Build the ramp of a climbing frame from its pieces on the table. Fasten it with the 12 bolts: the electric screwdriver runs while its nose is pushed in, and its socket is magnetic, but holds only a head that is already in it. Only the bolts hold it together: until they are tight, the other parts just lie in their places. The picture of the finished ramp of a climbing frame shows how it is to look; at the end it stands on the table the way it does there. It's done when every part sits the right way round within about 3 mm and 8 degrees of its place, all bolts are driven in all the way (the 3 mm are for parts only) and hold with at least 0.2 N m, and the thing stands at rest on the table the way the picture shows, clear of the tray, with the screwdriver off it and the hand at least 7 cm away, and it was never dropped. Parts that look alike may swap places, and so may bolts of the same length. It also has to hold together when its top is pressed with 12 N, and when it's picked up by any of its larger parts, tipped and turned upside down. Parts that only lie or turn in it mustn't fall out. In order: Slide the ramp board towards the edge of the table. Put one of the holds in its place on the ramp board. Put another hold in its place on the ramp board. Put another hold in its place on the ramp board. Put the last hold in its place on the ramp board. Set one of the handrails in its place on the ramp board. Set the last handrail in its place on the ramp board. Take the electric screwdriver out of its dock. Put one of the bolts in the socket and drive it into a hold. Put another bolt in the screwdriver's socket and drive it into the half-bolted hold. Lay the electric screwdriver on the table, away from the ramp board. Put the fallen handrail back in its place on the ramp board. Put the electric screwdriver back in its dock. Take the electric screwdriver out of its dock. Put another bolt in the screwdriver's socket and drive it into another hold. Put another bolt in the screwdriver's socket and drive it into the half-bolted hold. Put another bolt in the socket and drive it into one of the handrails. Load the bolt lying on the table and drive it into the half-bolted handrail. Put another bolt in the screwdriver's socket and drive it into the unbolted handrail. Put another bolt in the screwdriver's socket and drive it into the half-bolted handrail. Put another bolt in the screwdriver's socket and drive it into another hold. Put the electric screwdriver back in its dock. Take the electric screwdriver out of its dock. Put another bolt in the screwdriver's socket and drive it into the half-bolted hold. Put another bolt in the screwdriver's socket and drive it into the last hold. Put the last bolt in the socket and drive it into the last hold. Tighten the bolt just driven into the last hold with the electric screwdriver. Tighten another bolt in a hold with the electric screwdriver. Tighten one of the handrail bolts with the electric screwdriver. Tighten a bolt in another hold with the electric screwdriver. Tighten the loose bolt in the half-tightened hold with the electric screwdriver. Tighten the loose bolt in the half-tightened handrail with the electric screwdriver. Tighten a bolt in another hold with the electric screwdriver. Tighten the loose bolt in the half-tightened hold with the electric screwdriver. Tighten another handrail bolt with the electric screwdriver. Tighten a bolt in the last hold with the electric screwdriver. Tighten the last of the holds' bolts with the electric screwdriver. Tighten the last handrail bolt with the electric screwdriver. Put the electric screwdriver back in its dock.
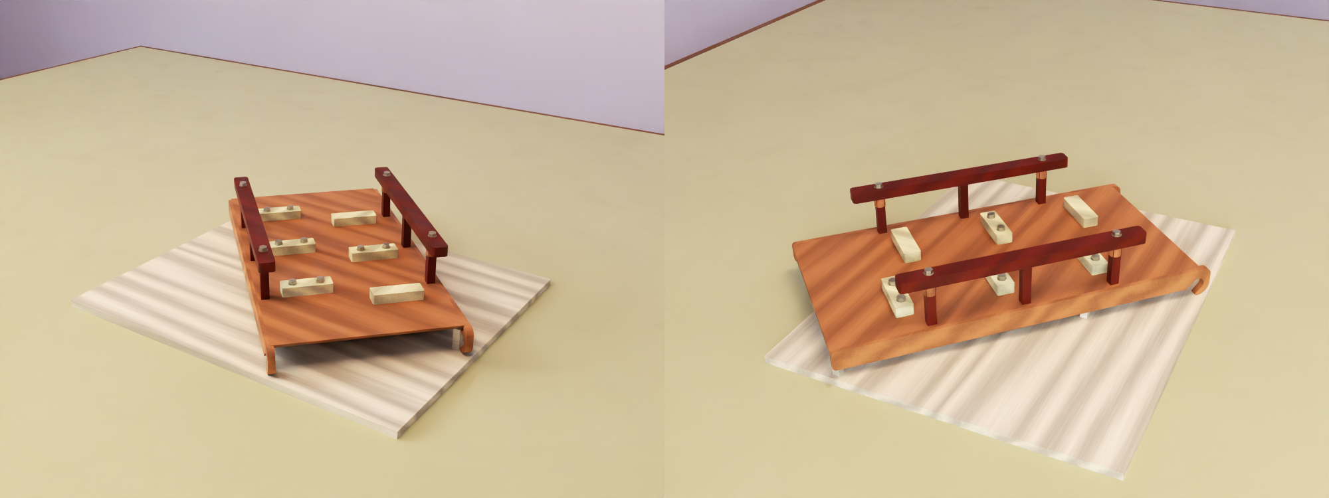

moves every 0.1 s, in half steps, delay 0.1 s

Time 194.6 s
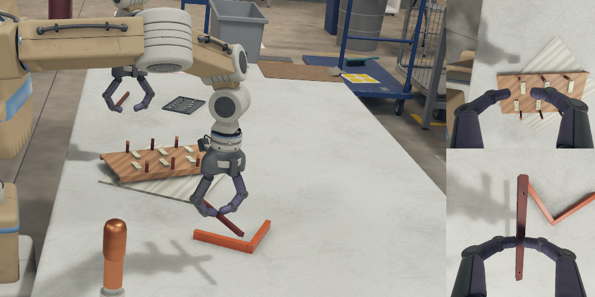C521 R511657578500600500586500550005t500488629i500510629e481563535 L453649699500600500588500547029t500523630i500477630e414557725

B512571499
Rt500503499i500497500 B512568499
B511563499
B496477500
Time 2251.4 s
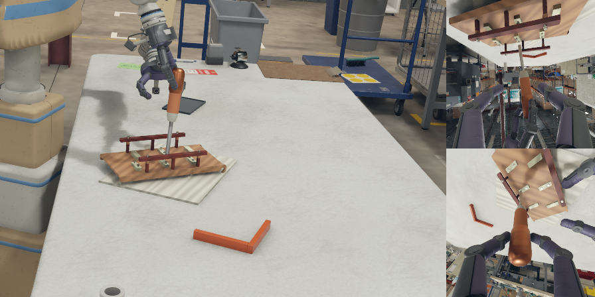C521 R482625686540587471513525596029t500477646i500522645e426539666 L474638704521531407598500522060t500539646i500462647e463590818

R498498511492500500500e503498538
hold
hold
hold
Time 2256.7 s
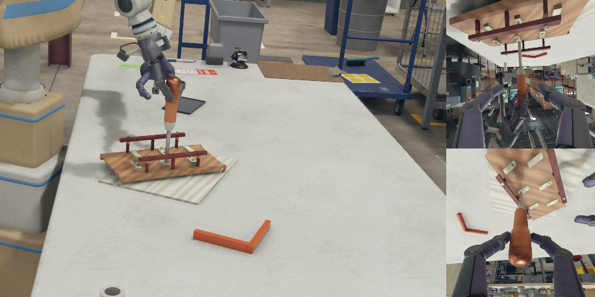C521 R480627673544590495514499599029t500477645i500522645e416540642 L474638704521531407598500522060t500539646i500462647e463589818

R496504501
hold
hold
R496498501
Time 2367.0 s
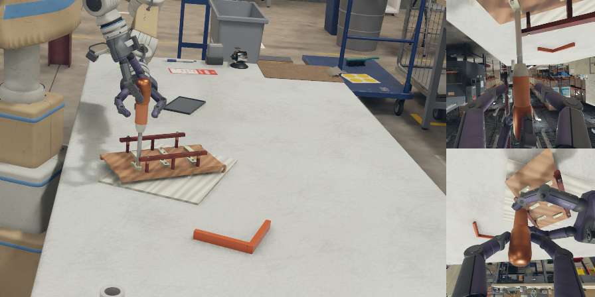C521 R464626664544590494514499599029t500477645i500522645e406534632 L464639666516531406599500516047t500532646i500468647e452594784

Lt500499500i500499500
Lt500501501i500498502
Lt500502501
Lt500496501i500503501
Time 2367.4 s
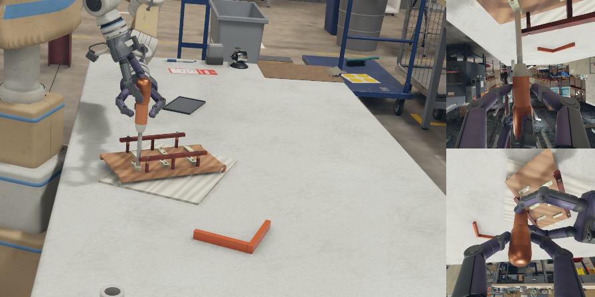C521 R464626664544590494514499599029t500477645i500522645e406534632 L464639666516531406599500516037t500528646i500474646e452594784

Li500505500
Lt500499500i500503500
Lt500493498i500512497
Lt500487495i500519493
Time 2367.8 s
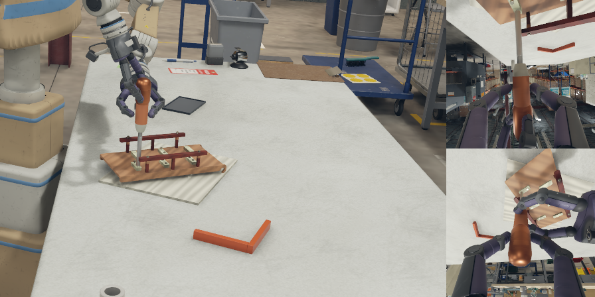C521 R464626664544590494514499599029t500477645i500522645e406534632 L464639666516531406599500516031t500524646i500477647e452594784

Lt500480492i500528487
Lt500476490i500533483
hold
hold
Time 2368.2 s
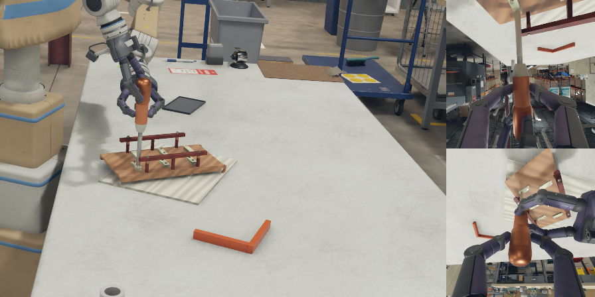C521 R464626664544590494514499599029t500477645i500522645e406534632 L464639666516531406599500516023t500521645i500481645e452594784

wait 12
R498500502 L498500502
R498502502 L498502502
R498504502 L498504502
R498504502
L498502502
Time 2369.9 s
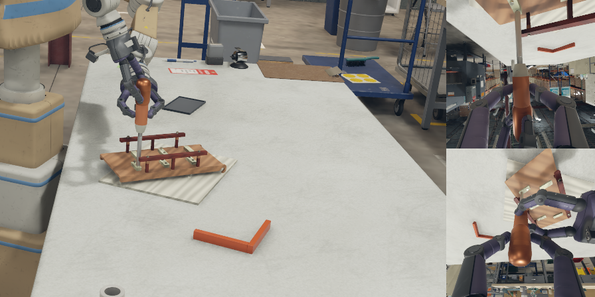C521 R464627664544590494514499599029t500477645i500522645e406535632 L464639666516531406599500516023t500521645i500481645e452594784

hold
hold
R499500504 L499500504
hold
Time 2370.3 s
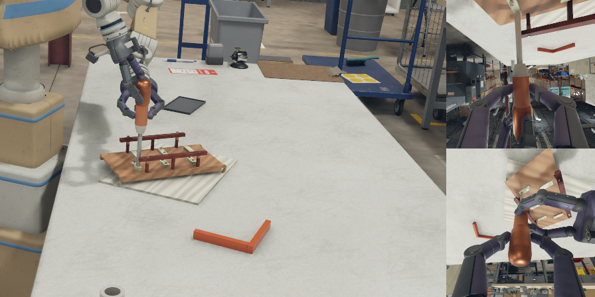C521 R464627664544590494514499599029t500477645i500522645e406535632 L464639666516531406599500517023t500521645i500481645e451595783

hold
hold
R498500502 L496502503
hold
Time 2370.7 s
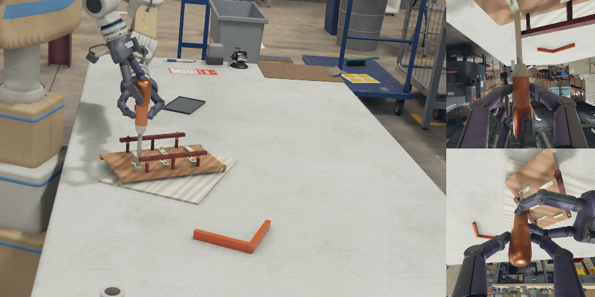C521 R464627664544590494514499599029t500477645i500522645e406535632 L464640666516531406599500517023t500521645i500481645e451595784

hold
Lt500477490
hold
R499500504
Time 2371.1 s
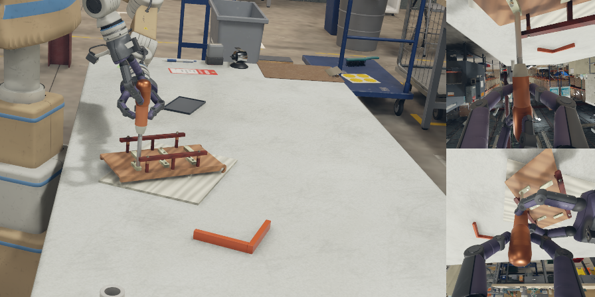C521 R464627664544590494514499599029t500477645i500522645e406535632 L464640666516531406599500517023t500521645i500481645e451595783

L497502505
R498502502
hold
R498500502t500523491
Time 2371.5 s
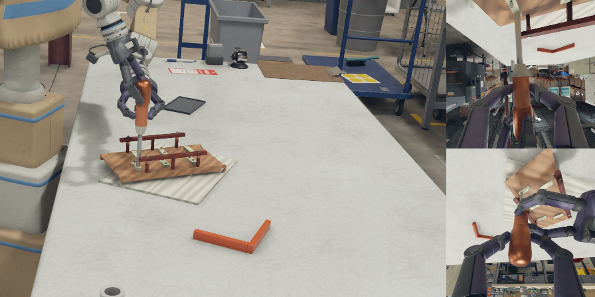C521 R464628665544590494514499599029t500477645i500522645e406535632 L464640666516531406599500517023t500521645i500481645e451595784

hold
hold
hold
L496502503i500533483
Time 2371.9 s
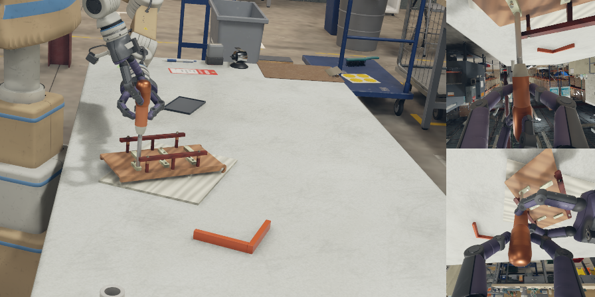C521 R464628664544590494514499599029t500477645i500522645e406535632 L464640666516531406599500517023t500521645i500481645e451595784

hold
Rt500523490
hold
hold
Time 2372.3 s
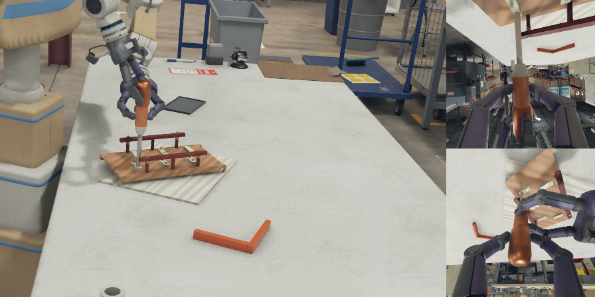C521 R464628664544590494514500599029t500477645i500522645e406535632 L464640666516531406599500517023t500521645i500481646e451595783

hold
hold
hold
hold
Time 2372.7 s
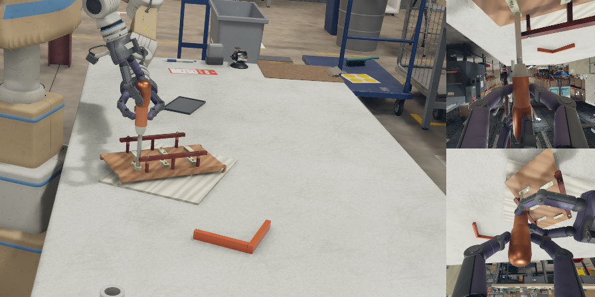C521 R464628664544590494514500599029t500477645i500522645e406535632 L464640666516531406599500517023t500521645i500481646e451595783

hold
Ri500468486
hold
hold
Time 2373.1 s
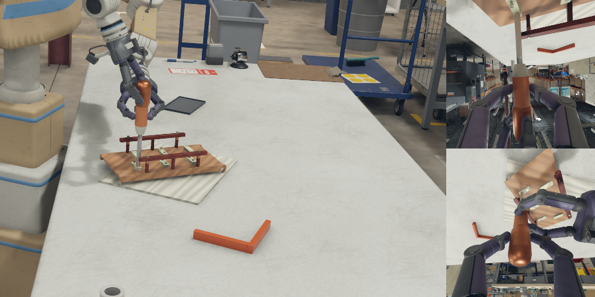C521 R464628664544590494514500599029t500477645i500522645e406535632 L464640666516531406599500517023t500521645i500481646e451595783

hold
Ri500468485
hold
hold
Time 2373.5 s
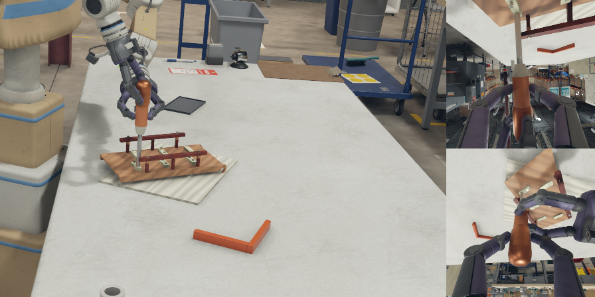C521 R464628664544590494514499599029t500477645i500522645e406535632 L464640666516531406599500517023t500521645i500481645e451595783

R498496502 L496498503
R498492502 L496494503
R498490502 L496492503
Lt500478491i500532484
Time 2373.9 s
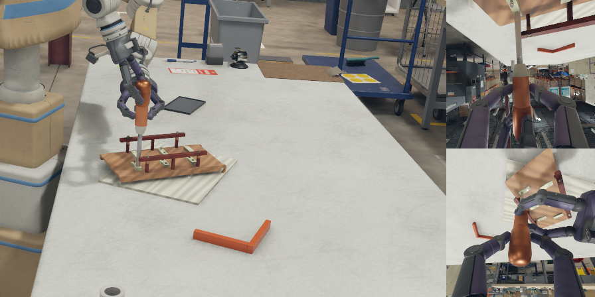C521 R464628664544590494514499599029t500477645i500522645e406535632 L464640666516531406599500517023t500521645i500481645e451595784

Lt500489496i500516494
Lt500501500i500500501
Lt500502500i500498500
Lt500503500i500496500
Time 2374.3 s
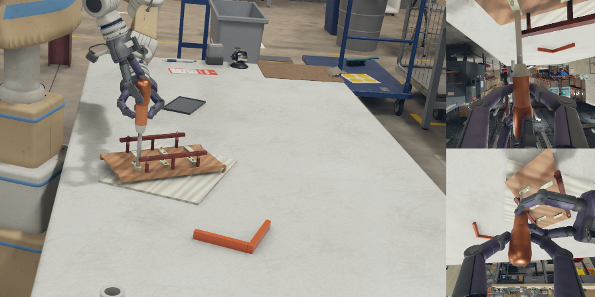C521 R464627664544590494514499599029t500477645i500522645e406535632 L464639666516531406599500516025t500522645i500481646e452595784

Lt500507500i500491500
Lt500508500i500491500
Lt500505500
Li500497500
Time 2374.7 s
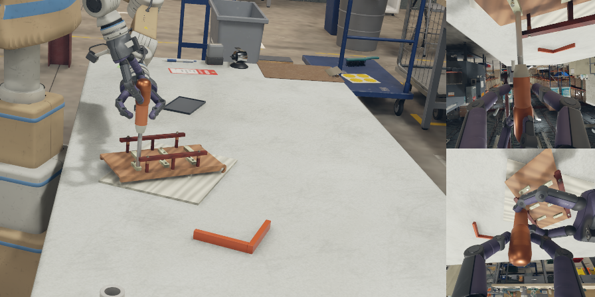C521 R464627664544590494514499599029t500477645i500522645e406535632 L464640666516531406599500516039t500529645i500473646e452595784

Lt500505501i500493501
hold
hold
Lt500502500
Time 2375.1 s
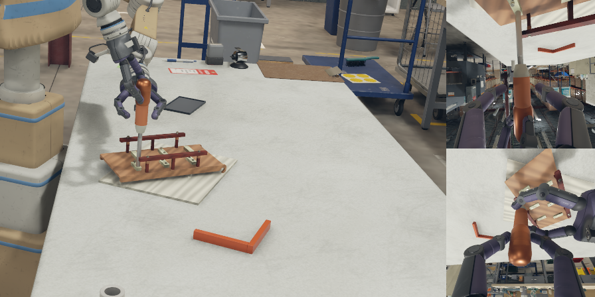C521 R464627664544590494514499599029t500477645i500522645e406535632 L464639666516531406599500516051t500535646i500467647e452595784

hold
hold
L497496507t500502500i500497500e504494499
L496496513
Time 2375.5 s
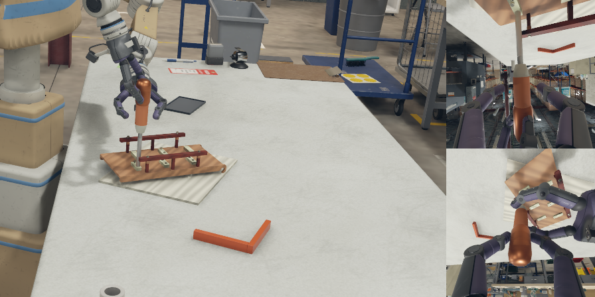C521 R464627664544590494514499599029t500477645i500522645e406535632 L464639666516531406599500516055t500537646i500465647e452595784

L494496532
L490496553
L488498567
L487496570
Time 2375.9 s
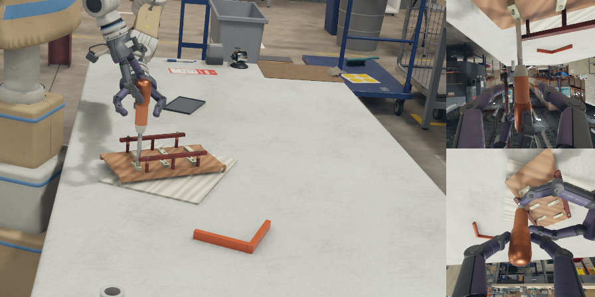C521 R464627664544590494514499599029t500477645i500522645e406535632 L463639671516531406599500517059t500538646i500462647e455594789

L488496557
L493494538
L497496519
hold
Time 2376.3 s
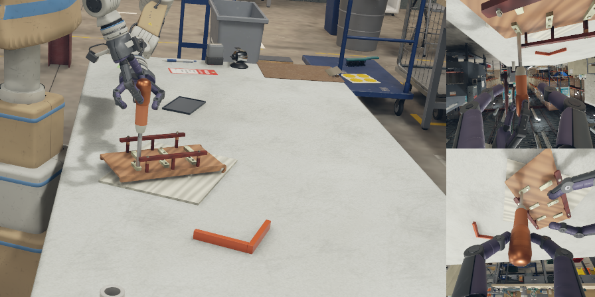C521 R464627664544590494514499599029t500477645i500522645e406535632 L461639683516531406599500517059t500538646i500462647e459594800

hold
hold
hold
hold
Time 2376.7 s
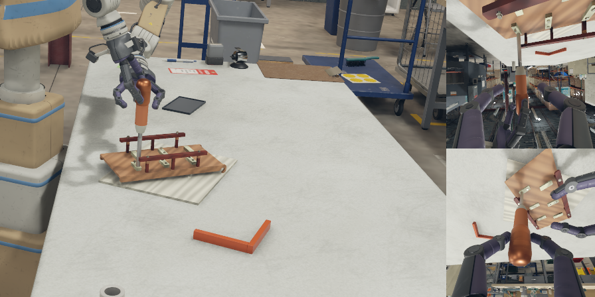C521 R464627664544590494514499599029t500477645i500522645e406535632 L461639683516531406599500516059t500538646i500462647e459594800

hold
hold
hold
hold
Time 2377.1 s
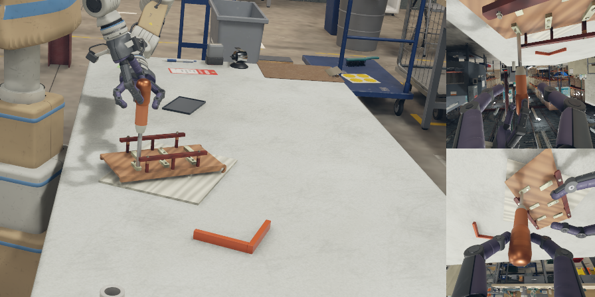C521 R464627664544590494514499599029t500477645i500522645e406535632 L461639683516531406599500516059t500538646i500462647e459594800

hold
hold
hold
hold
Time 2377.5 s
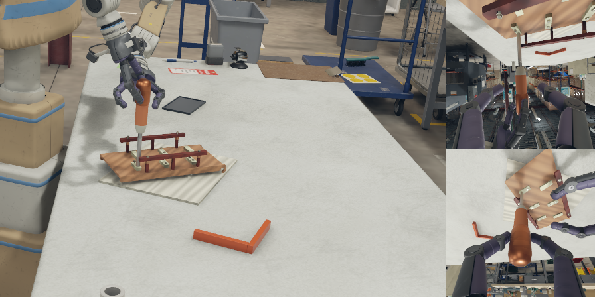C521 R464627664544590494514499599029t500477645i500522645e406535632 L461639683516531406599500516059t500538646i500462647e459594800

hold
hold
hold
hold
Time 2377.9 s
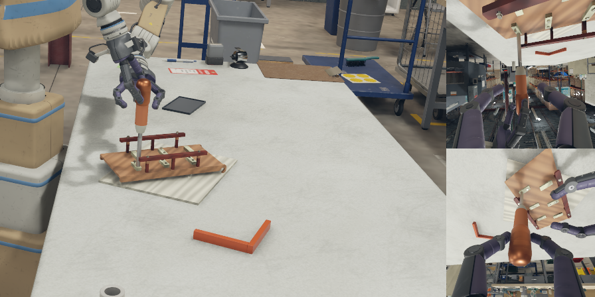C521 R464627664544590494514499599029t500477645i500522645e406535632 L461639683516531406599500516059t500538646i500462647e459594800

hold
hold
hold
hold
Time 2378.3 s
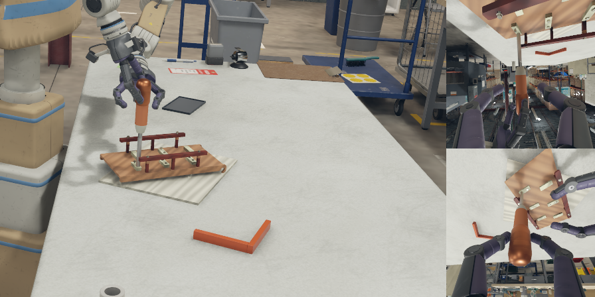C521 R464627664544590494514499599029t500477645i500522645e406535632 L461639683516531406599500516059t500538646i500462647e459594800

hold
hold
hold
hold
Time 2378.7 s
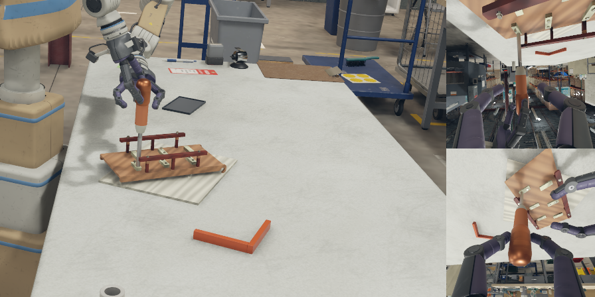C521 R464627664544590494514499599029t500477645i500522645e406535632 L461639683516531406599500516059t500538646i500462647e459594800

hold
hold
hold
hold
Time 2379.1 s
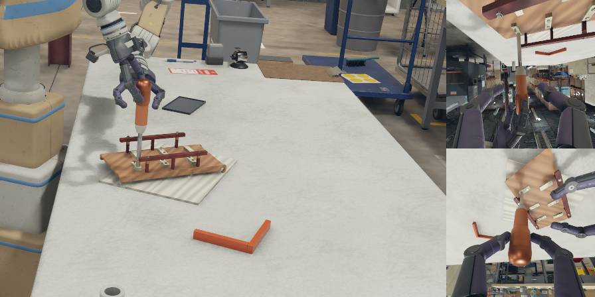C521 R464627664544590494514499599029t500477645i500522645e406535632 L461639683516531406599500516059t500538646i500462647e459594800

hold
R498494502
R498478502
R496452503
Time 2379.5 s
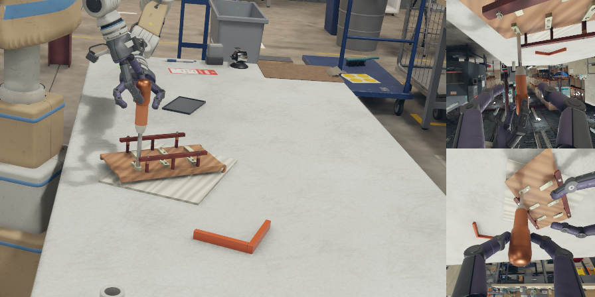C521 R464627664544590494514499599029t500477645i500522645e406535632 L461639683516531406599500516059t500538646i500462647e459594800

R495450505
R497472505
hold
R500494502 L498498502
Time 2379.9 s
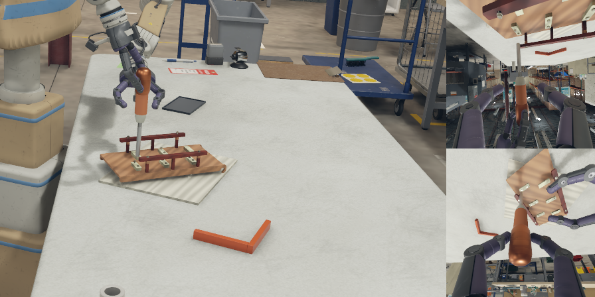C521 R463620665544590494514499599029t500477645i500522645e403531632 L461639683516531406599500516059t500538646i500462647e459594800

hold
R496494503
hold
hold
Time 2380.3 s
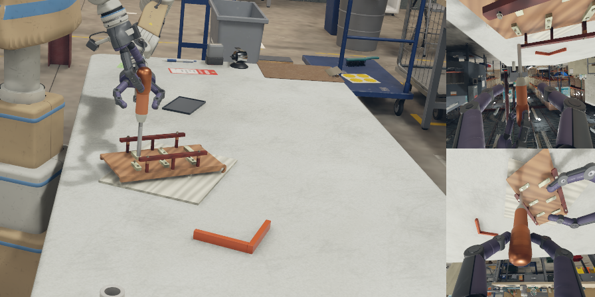C521 R464620664544590494514499599029t500477645i500522645e403531632 L461639683516531406599500516059t500538646i500462647e459594800

hold
hold
hold
hold
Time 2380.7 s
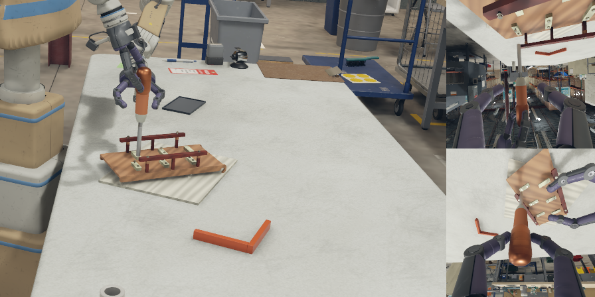C521 R463620664544590494514499599029t500477645i500522645e403531632 L461639683516531406599500516059t500538646i500462647e459594800

hold
hold
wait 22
R497496505 L497496507
R496498509 L496496513500502500500
